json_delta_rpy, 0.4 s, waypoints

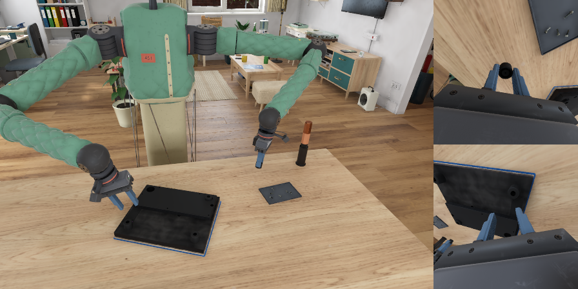R 792 -133 111, -6 31 -95, -9 -95 -31, 43. L 574 404 66, 7 -13 -99, 82 -55 13, 28. Base. Camera 1531 21 758, -84 17 -51, 19 98 1

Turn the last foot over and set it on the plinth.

{"right": {"position": {"x": -16.6, "y": 7.0, "z": 19.3}, "rotation": {"roll": 17.0, "pitch": 5.3, "yaw": -3.9}}, "left": {"position": {"x": 29.2, "y": -78.3, "z": 23.8}, "rotation": {"roll": -12.9, "pitch": -8.6, "yaw": -7.0}, "grip": 0.00}, "base": {"forward": 0.0, "left": 0.1, "turn_left": 0.0}}
